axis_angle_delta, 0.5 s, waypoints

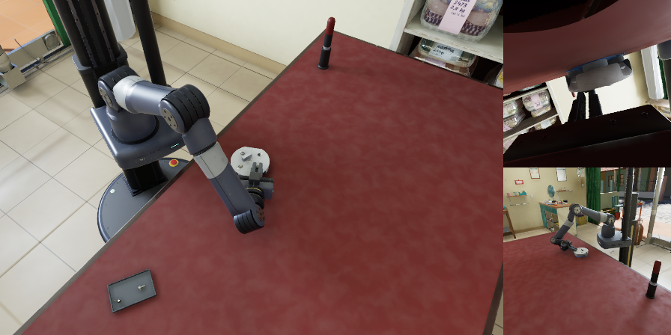R 438 259 52, -75 62 -21, -64 -77 1, 8. Base. Camera 1037 -154 966, -52 34 -78, 54 84 0

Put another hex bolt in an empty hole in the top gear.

position: 0.1 0.1 -0.2; rotation: -0.08 -0.05 1.00 0.6; gripper: 0.0
base: 0.0 0.1 0.0
